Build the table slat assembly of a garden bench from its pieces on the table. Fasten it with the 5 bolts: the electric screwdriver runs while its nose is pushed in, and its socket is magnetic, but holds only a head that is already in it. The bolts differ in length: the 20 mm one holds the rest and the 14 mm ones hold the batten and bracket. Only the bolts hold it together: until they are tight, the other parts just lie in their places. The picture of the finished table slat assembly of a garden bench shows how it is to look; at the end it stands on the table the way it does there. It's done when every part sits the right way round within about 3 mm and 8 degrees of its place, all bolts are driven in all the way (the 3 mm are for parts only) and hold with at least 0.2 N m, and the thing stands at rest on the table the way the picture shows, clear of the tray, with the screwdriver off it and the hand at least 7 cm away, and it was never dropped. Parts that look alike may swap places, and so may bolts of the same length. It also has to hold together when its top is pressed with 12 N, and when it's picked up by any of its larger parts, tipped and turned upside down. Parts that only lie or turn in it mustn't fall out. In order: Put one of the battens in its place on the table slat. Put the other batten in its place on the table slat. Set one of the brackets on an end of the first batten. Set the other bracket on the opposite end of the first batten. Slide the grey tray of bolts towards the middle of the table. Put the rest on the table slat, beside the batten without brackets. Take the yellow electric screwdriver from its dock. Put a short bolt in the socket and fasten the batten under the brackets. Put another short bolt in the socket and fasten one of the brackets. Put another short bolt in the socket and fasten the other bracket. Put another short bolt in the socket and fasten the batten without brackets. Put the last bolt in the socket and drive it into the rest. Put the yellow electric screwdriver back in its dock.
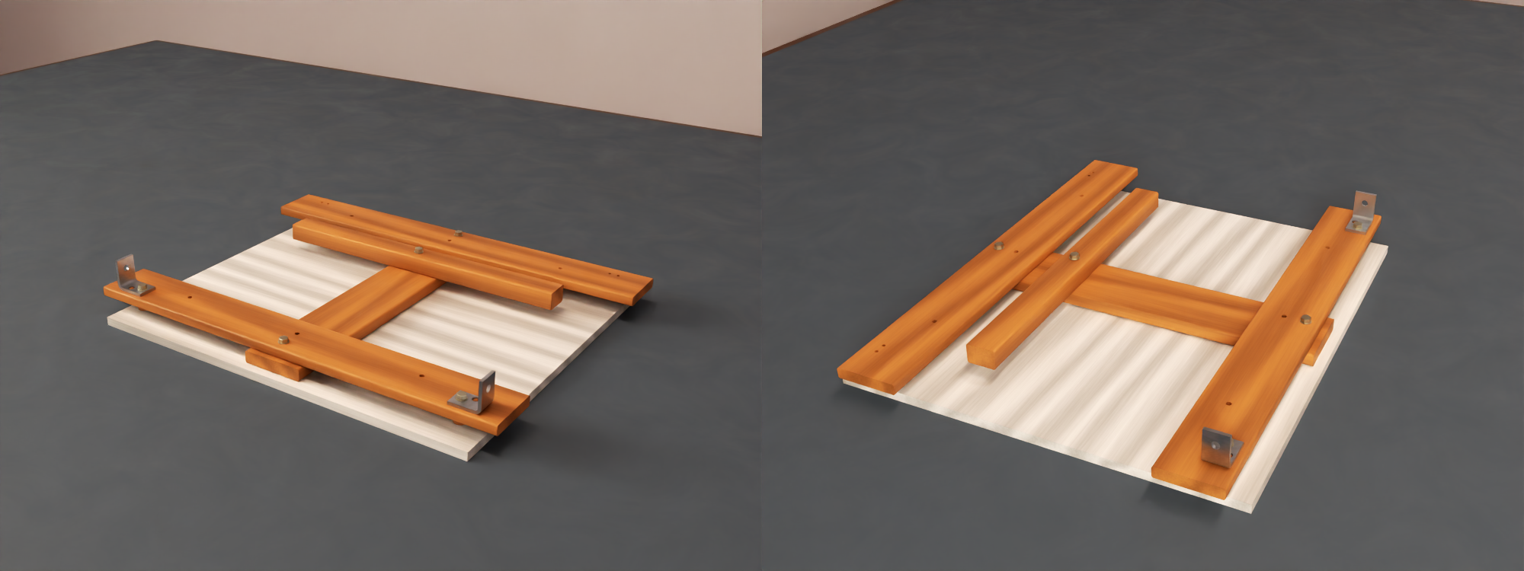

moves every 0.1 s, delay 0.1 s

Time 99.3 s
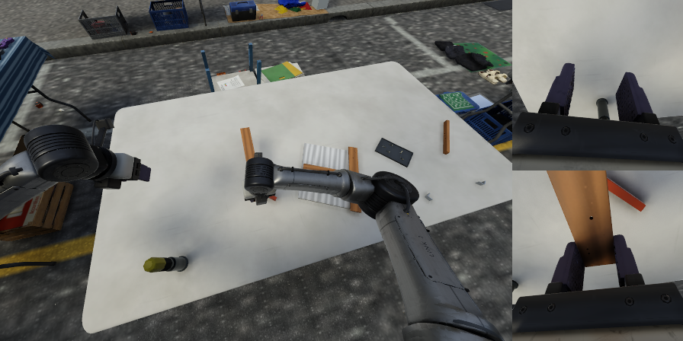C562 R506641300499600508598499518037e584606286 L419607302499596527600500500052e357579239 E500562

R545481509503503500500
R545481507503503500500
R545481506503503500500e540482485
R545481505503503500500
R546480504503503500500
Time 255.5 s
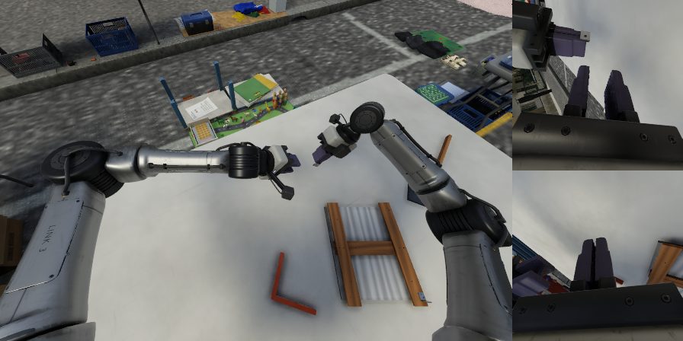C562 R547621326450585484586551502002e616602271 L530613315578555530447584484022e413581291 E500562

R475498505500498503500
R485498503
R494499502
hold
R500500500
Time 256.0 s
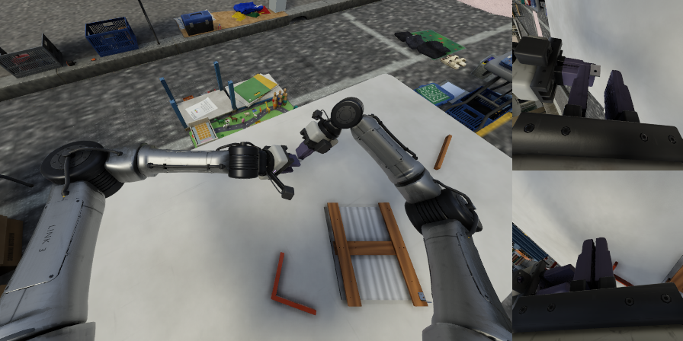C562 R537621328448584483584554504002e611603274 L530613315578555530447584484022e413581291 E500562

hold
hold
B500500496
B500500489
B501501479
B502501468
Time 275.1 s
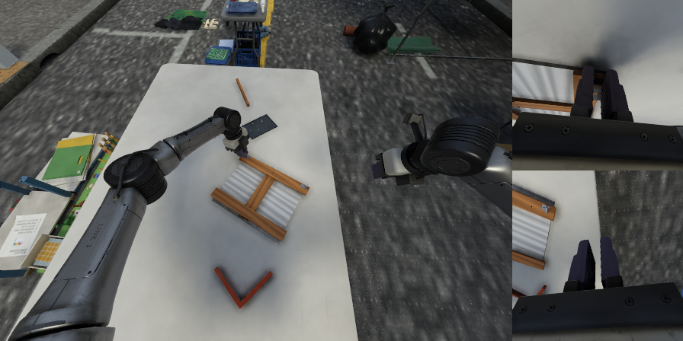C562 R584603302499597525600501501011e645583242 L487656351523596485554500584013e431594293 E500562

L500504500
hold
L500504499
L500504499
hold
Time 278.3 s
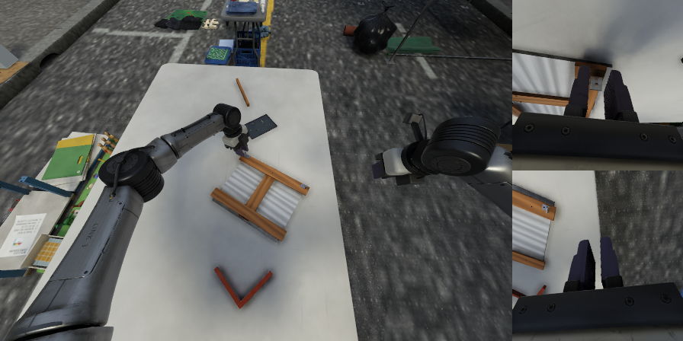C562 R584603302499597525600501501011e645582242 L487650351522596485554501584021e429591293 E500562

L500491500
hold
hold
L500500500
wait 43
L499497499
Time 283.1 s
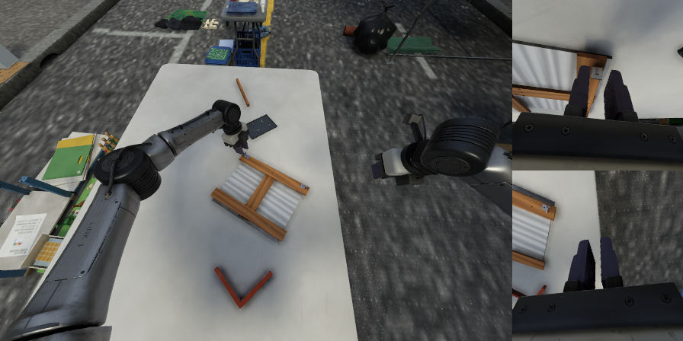C562 R584603302499597525600501501011e645582242 L487649351522596485554501584021e429590293 E500562

L498493498501501500500
L493486495502503500500
L486481491504505500500
L477478484506508501500
L469476478507512502500
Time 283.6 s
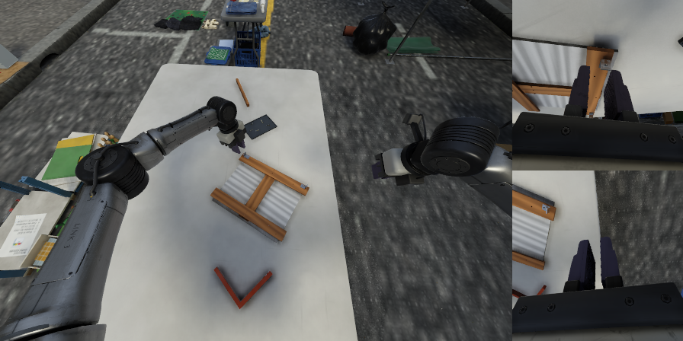C562 R584603302499597525600501501011e645582242 L483642348522597488558497581021e422587293 E500562

L464476474508514502500
L462477472509516503500
L461477471509516503500e452482478
L461478472509516504500
L461478472509516504500
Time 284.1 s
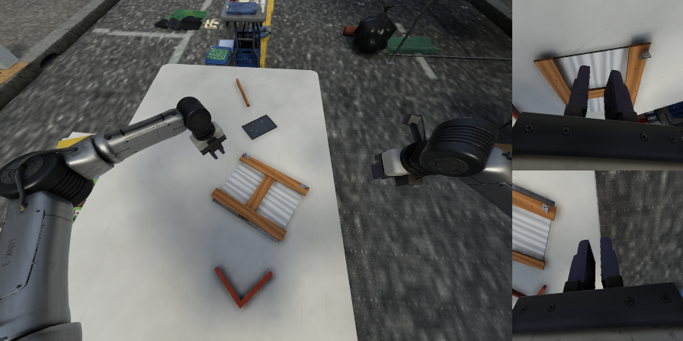C562 R584604302499597525600501501011e645583241 L465631334515599499577489562021e397581284 E500562

L461479472508516504500
L461478472508516505500
L460478472508516506500
L460477472507516506500
L461477472507516506500
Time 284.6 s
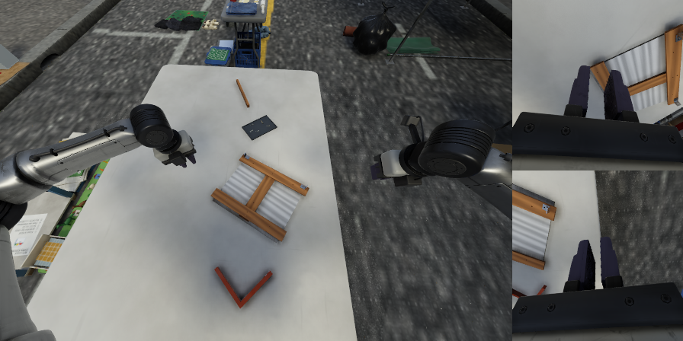C562 R584604302499597525600501501011e645582241 L442619318507599513594489533021e373572265 E500562

L461477472507516506500
L461478472507516507500
L464479475506515507500
L469482478505513506500
L476486484504509505500
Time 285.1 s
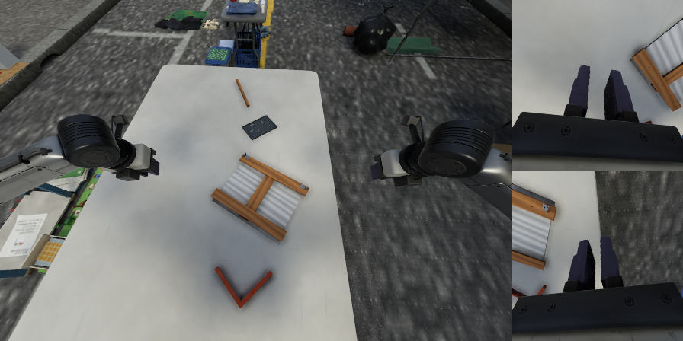C562 R584604302499597525600501501011e645582241 L424608305501597524600497506021e359568244 E500562

L484491489503506503500
L492496495501503502500
hold
L500500500
hold
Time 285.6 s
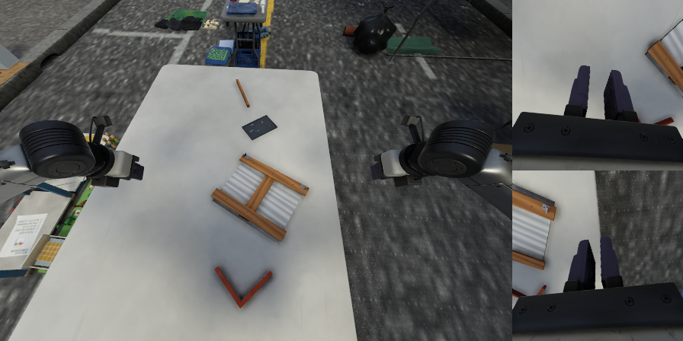C562 R584604302499597525600501501011e645582241 L419605302499597526600500500021e356567239 E500562

hold
B500501503
B501507513
B502515529
B502523545
B503529558
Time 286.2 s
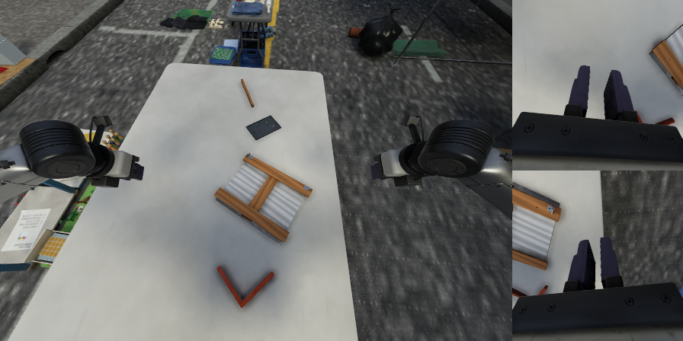C562 R584604302499597525600500501011e645582241 L420606302500597526600500500021e356567239 E500562

B505534567
B507536573
B509537574
B511534571
B512530564
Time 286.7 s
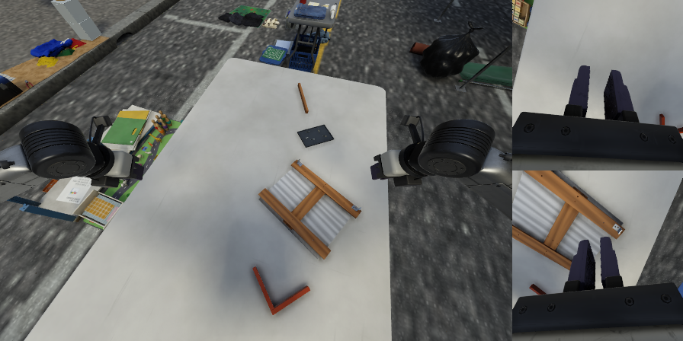C562 R584604303499597525600501501011e645582241 L419605302499597526600501500021e356567239 E500562

B511525554
B508518539
B505510523
hold
hold
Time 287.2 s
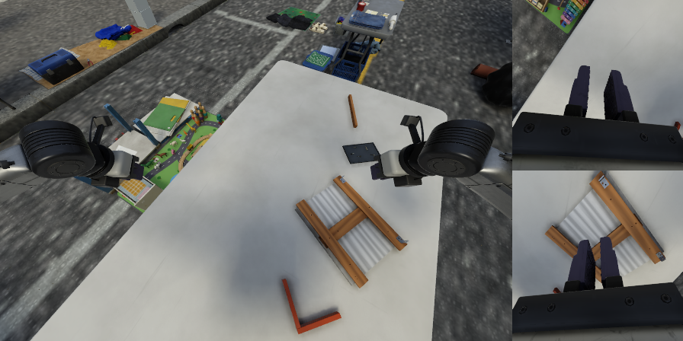C562 R583605302499597525600501501011e646582241 L419605302499597526600501500021e357567239 E500562

hold
hold
hold
hold
hold
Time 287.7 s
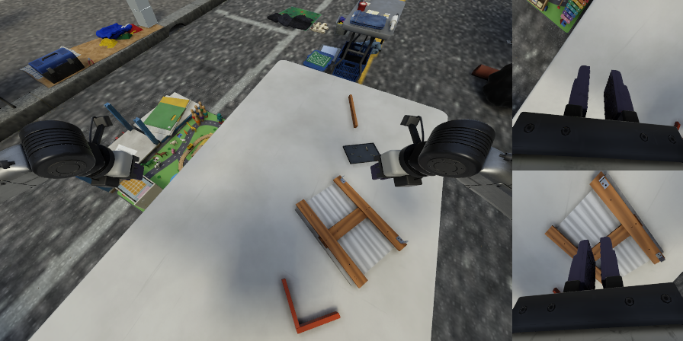C562 R584604302499597525600501501011e645582241 L419605302499597526600501500021e356567239 E500562

hold
hold
hold
hold
R500500500500500500504
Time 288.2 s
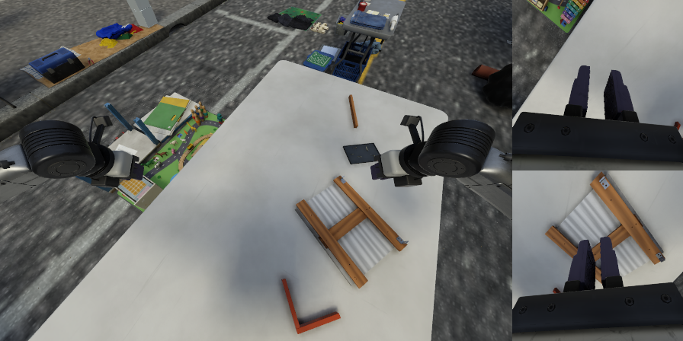C562 R584604302499597525600501501011e645582241 L419605302499597526600501500021e356567239 E500562

R501502502
R502505505499500500500
R505510512498499500500
R508516518497498500508
R511522524496498499500
R513526529496498499504
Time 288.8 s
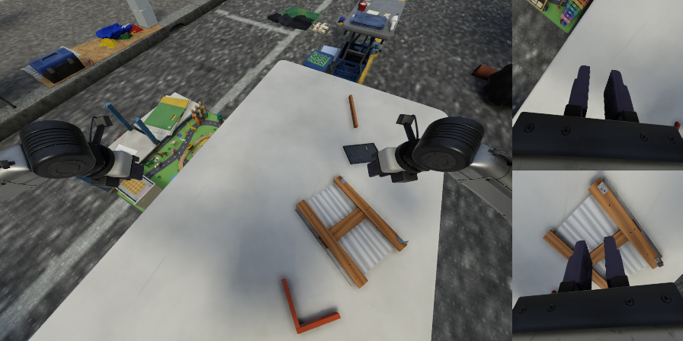C562 R586610308499598522600501502019e644585244 L419605302499597526600501500021e356567239 E500562

R514529533495498499500
R515531534495497499505
R516531535495497499500
R516530534495498500504
R515530535495498500500
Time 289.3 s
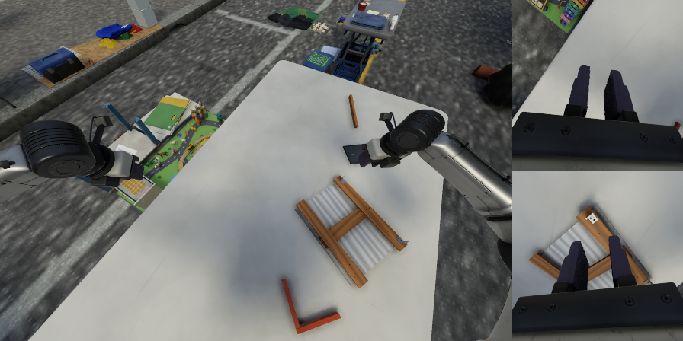C562 R594625325499599513600500507031e637592252 L419605302499597526600501500021e356567239 E500562

R515530535496497499504
R514530535496497499500
R514529533495498499503
R513526530496498500500
R511522526497498500500
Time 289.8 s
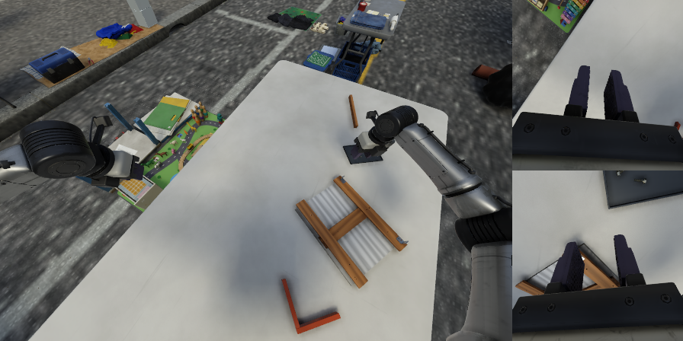C562 R601639341499600504599500511039e628596262 L419605302499597526600501500021e356567239 E500562

R508516519498498499500
R505510512499499499500
R503504506
R501502502500500500504
hold
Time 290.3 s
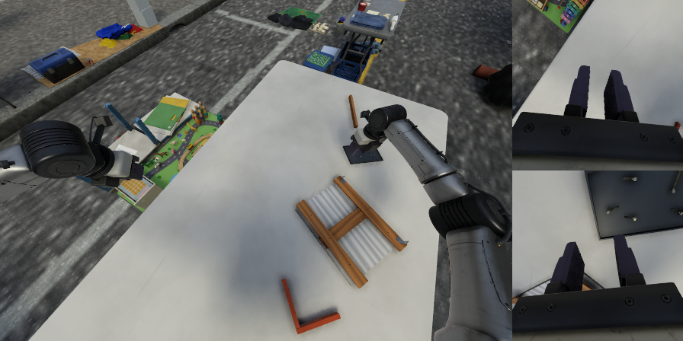C562 R604647350500600500599500513039e620598269 L419605302499597526600501500021e356567239 E500562

hold
hold
hold
R500500500500500500497
hold
hold
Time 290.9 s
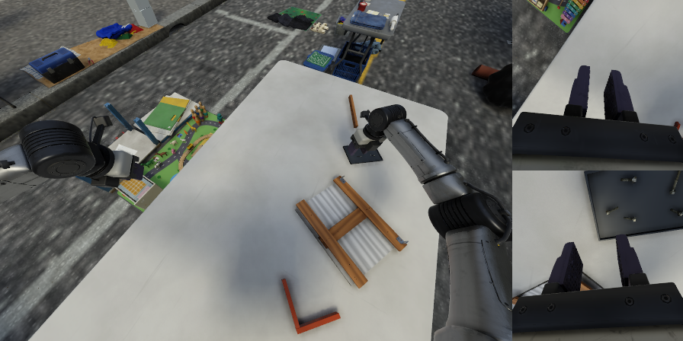C562 R604647350500600500599500513043e620598269 L419605302499597526600501500021e356567239 E500562

hold
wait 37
R500501501500500500497
R500503502500500500507
R499506505500500500490
R499511507
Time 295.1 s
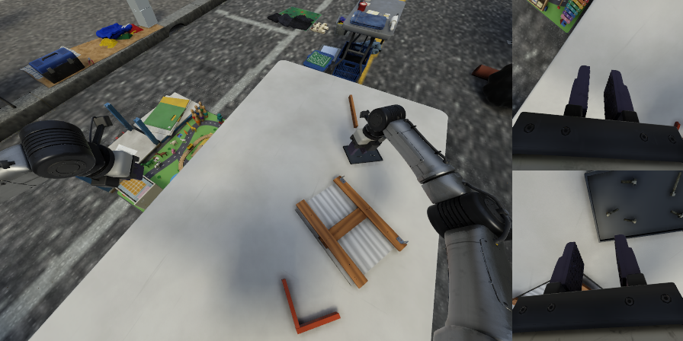C562 R604648350499600500599500513039e620598270 L419605302499597526600501500021e356567239 E500562

R498515509500500500482
R498519508
R499521507500500499485
R500520504
R499516503
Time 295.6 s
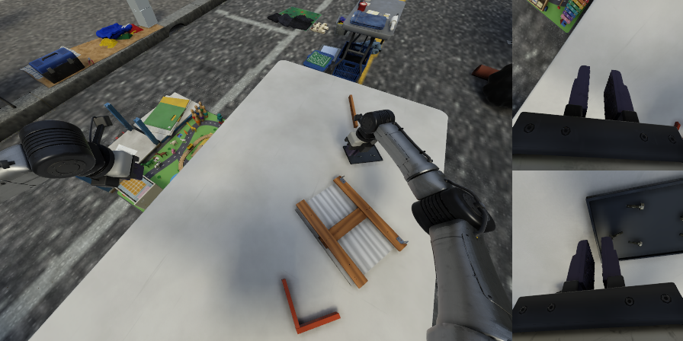C562 R604658354500600500599500513013e613602274 L419605302499597526600501500021e356567239 E500562

R500512501
R500509500
R500506500
R499507499500500500503
R499507498499500501503
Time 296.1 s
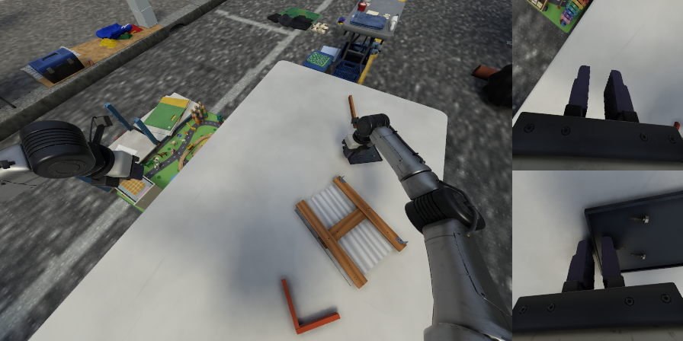C562 R604661355501600500599499513013e611603274 L419605302499597526600500500021e356567239 E500562

R499507498499500501487
hold
R499508497
hold
hold
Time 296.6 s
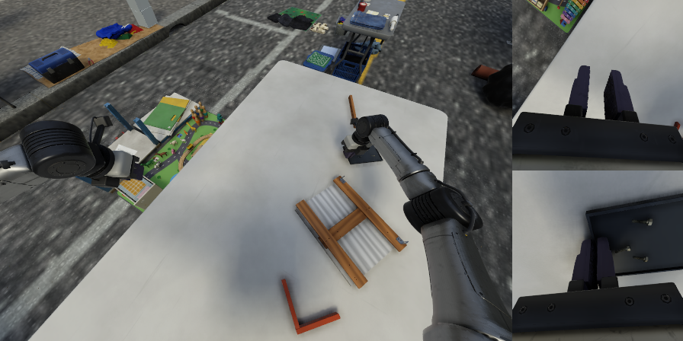C562 R603662355500600500599500513003e611603275 L419605302499597526600501500021e356567239 E500562

R501502499500500500500
hold
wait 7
R500502498
R499502499e502497500
R498502499
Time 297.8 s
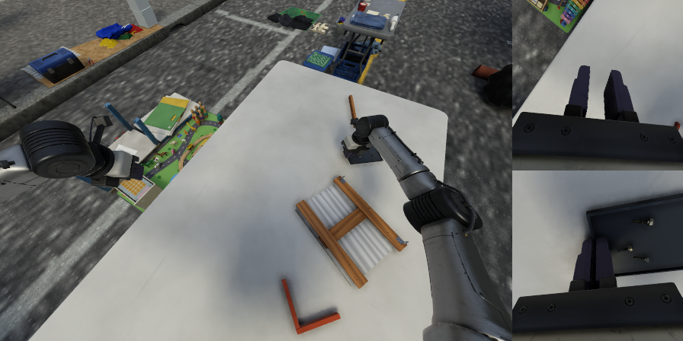C562 R603662355500600500599500513003e611603274 L419605302499597526600500500021e356567239 E500562

R496502499
R494501498
R492501498
R490501498500501501500
R489501499
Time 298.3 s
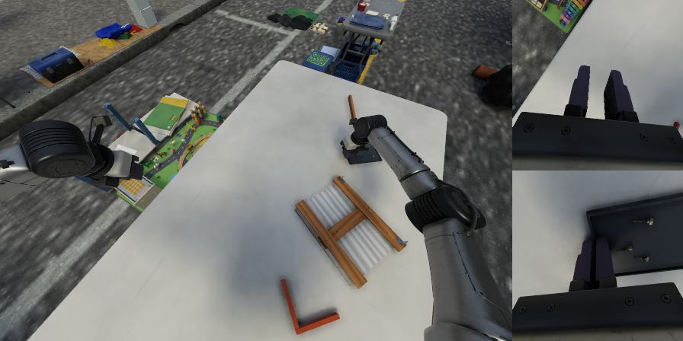C562 R602662355501600500599499513003e611603274 L420605302500597526600500500021e356567239 E500562

R488501499
R486501499
R485501500
R485501500
R485501500500500501500
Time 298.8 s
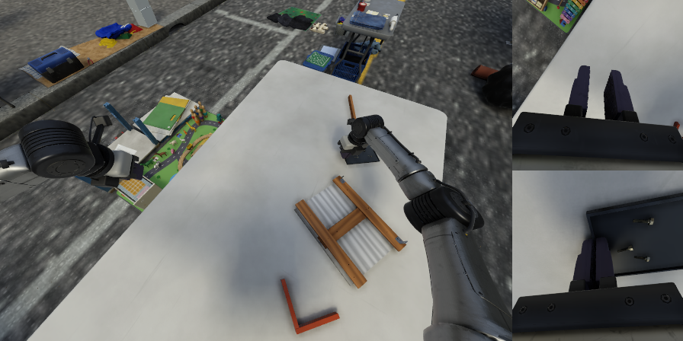C562 R599662355501600500599499511003e611603275 L420605302500597526600500500021e356567239 E500562

R484501500
R484501500500500501500
R484501499
R483501499500500501500
R482501499
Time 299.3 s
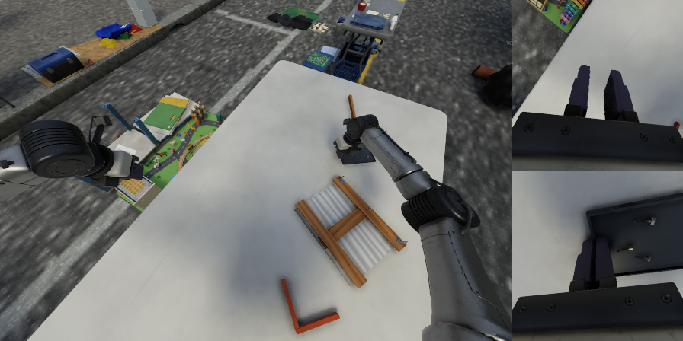C562 R595662354501600500599499511003e610604275 L420605302500597526600500500021e356567239 E500562

R482501500
R481501500500500501500
R480501499
R479501499500500502500
R479501500
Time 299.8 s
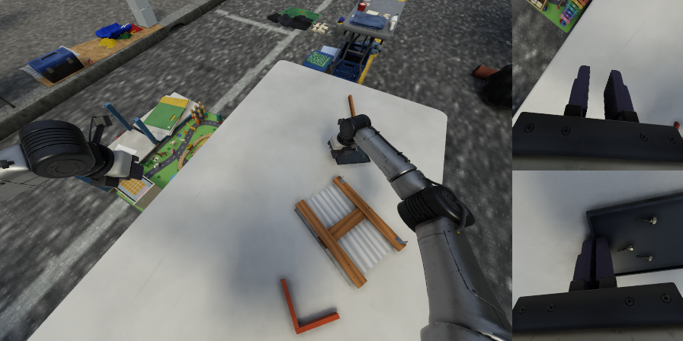C562 R588662354501600500600499510003e608605276 L420605302500597526600500500021e356567239 E500562

R479501500500501501500
R478501500
R477501500
R476501500
R476501500500500502500
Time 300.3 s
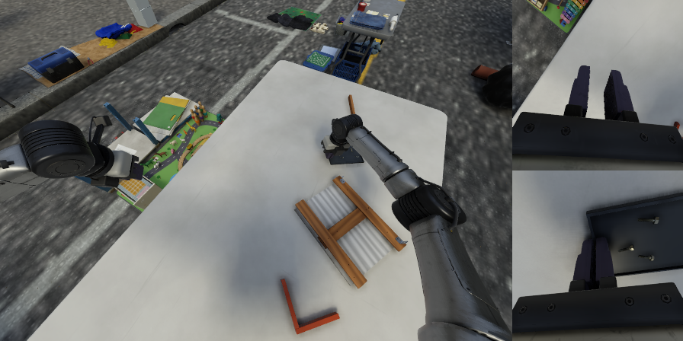C562 R581662354502600500600498508003e605605277 L420605302500597526600500500021e356567239 E500562

R476501499
R476501499
R476501499500500501500
R476501499
R477501499
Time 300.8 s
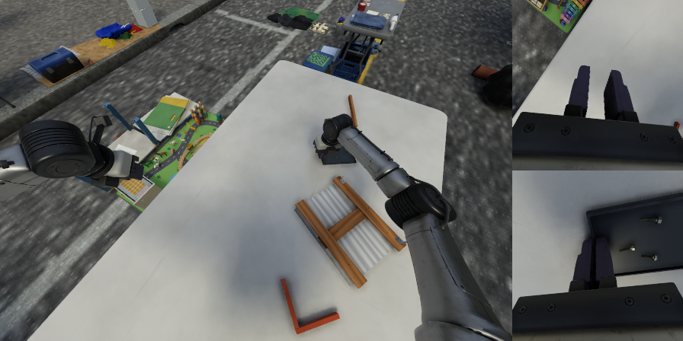C562 R572662354501600500600499507003e601607279 L420605302500597526600500500021e356567239 E500562

R476501499500500502500
R476501499
R476501499
R477501499500500501500
R477501499e490498505
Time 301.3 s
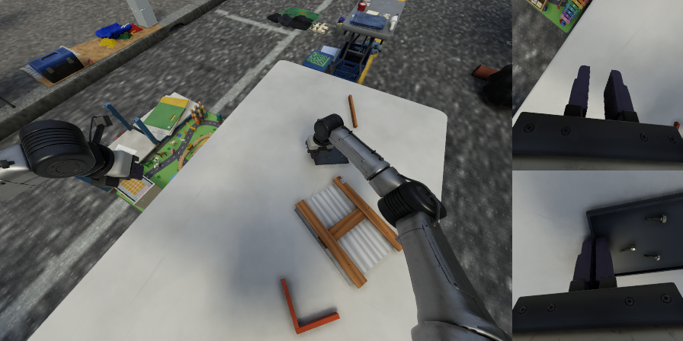C562 R564662354501600500600499506003e597608280 L420605302500597526600500500021e356567239 E500562

R477501499500500501500
R479501499
R480501499
R483501499
R487501499
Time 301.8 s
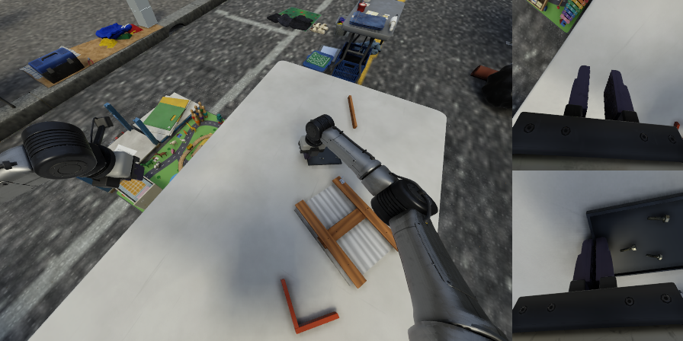C562 R558662354501600500600499506003e594608281 L420606302500597526600500500021e356568239 E500562

hold
R493501499
R493501500499500501500
hold
hold
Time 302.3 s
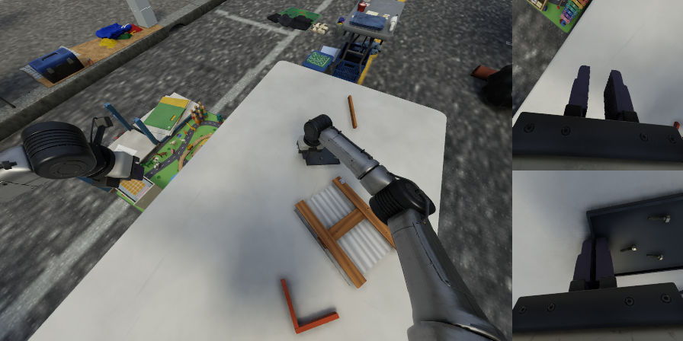C562 R556662354501600500600499505003e593608282 L420606302500597526600500500021e356568239 E500562

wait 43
R494501499500500501514
R494501499500500501509
hold
hold
hold
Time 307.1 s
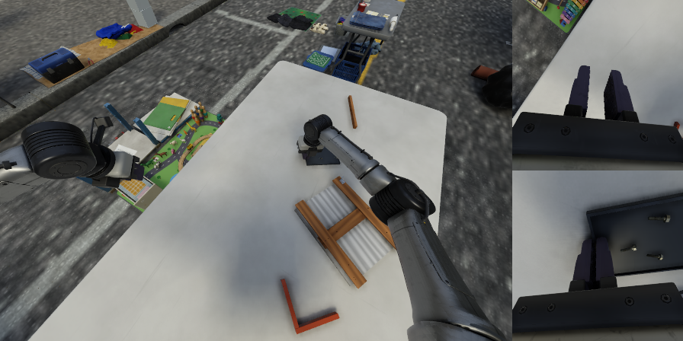C562 R556662354501600500600499505007e593608282 L419606302500597526600500500021e356568239 E500562

hold
R498499500 L500499500
R498497500 L499495500502500500500
R498491499 L499489500505500500500
R499483499 L499482501508500500500
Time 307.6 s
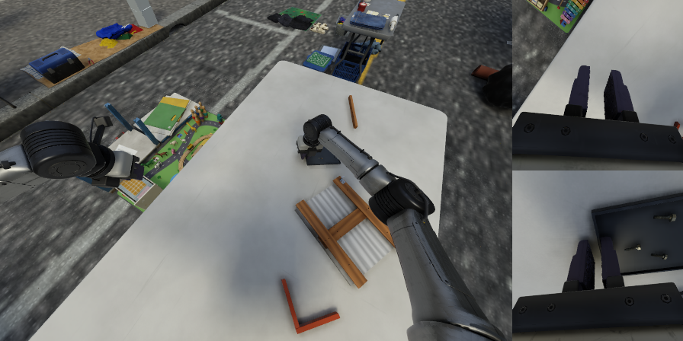C562 R556662354500600500600500505012e593608282 L419605302499596527600500500021e356567239 E500562

R501475496501500501500 L499474502512500500500
R506470492503500500500 L499467503515500500500
R510466485505500500500 L500465502515500500500
R513463479507501500500 L500468502514500500500
R516461476509501500500 L500475502512500500500
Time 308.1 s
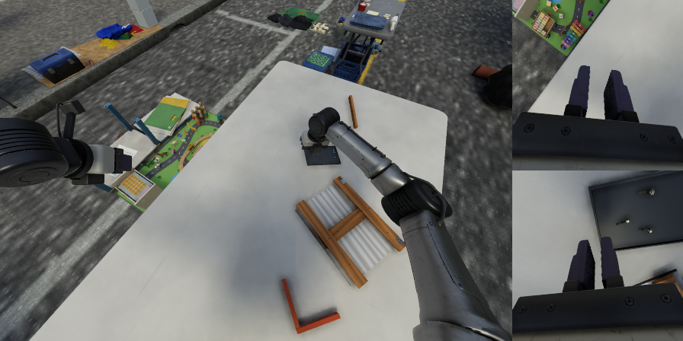C562 R558648349500600505600500505012e605604278 L419590303499587549600501500021e354564233 E500562

R516461474509501500500e540487479 L500483502508500500500
R517461473509501500500 L500490501504500500500
R517460472509501500500 L500495501502500500500
R516459471510501501500
R516460470510501501500
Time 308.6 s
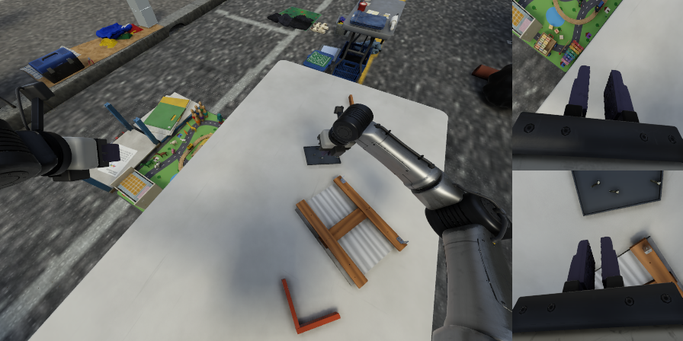C562 R565628337500598521600499504012e621598269 L419582304499582558600501500021e354564232 E500562

R517460471509500500500
R517460472509500500500
R517459473510501501500
R517459472510501501500
R517459472509501500500
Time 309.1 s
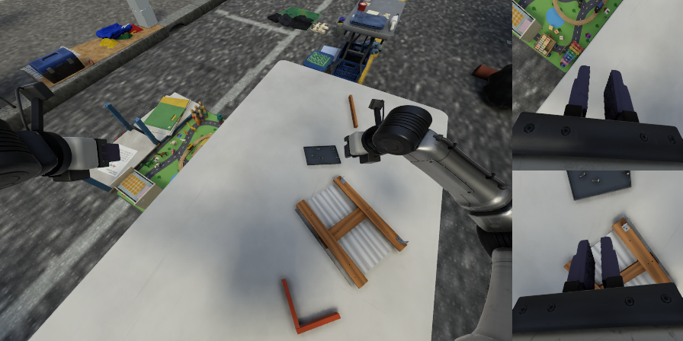C562 R575605320500592540600500502012e638588253 L419582304499582558600500500021e354564232 E500562

R517460473509501500500
R516461474509501501500
R514466476508501501500
R511473480507500500500
R507481487505500500500
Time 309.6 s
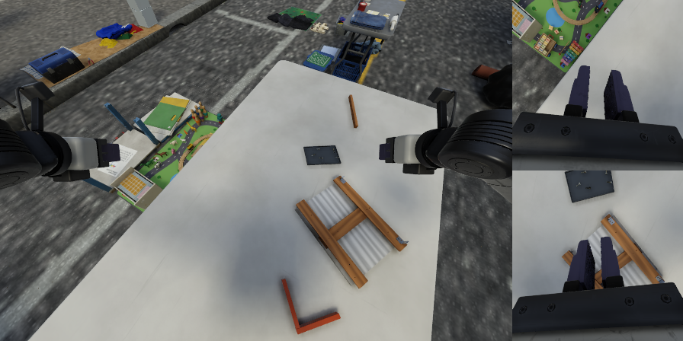C562 R582587308500585553600500500012e645580242 L419582304499582558600500500021e354564232 E500562

R504488493
R502495497
R501499499500500500500
hold
hold
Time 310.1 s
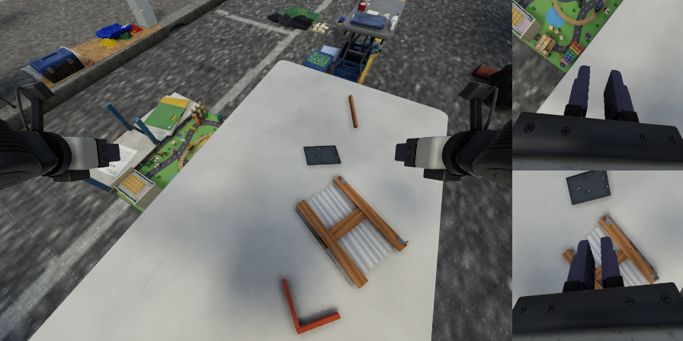C562 R584582304500582557600500500012e648577237 L419582304499582558600501500021e354564232 E500562

hold
B500499506
B499498518
B498497532
R499500500 B497496546
B496494557
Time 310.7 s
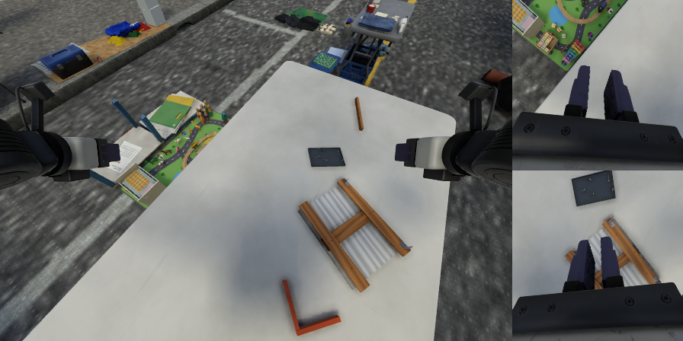C562 R584582304500582557600500500012e647577237 L419582304499582558600501500021e354564232 E500562

B495493567
B495493573
B494493577
L499500500 B494493578
B493494577
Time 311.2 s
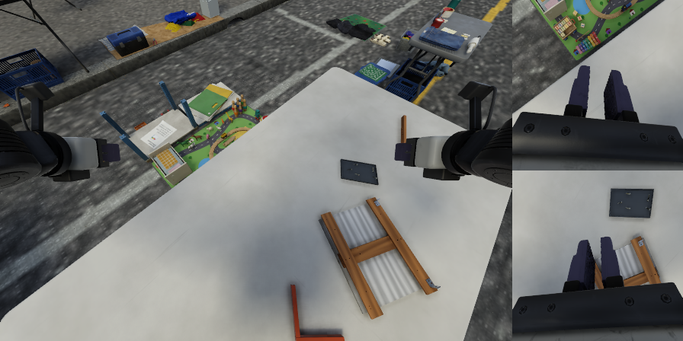C562 R584582304500582557600500500012e647577238 L419582304499582558600500500021e354564232 E500562

B493495572
B494496564
B495496555
B496497544
B497498531
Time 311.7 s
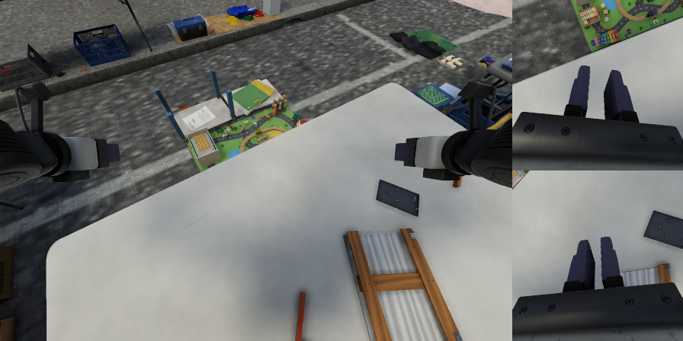C562 R584582304500582557600500500012e647577238 L419582303499582558600501500021e354564232 E500562

B498500516
hold
hold
hold
hold
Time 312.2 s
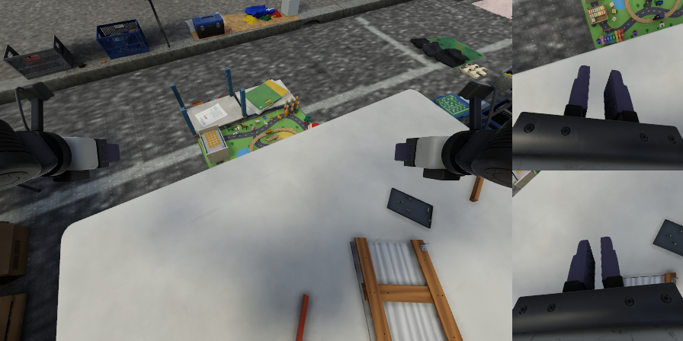C562 R584582304500582557600500500012e647577238 L419582303499582558600501500021e354564232 E500562

hold
hold
hold
hold
hold
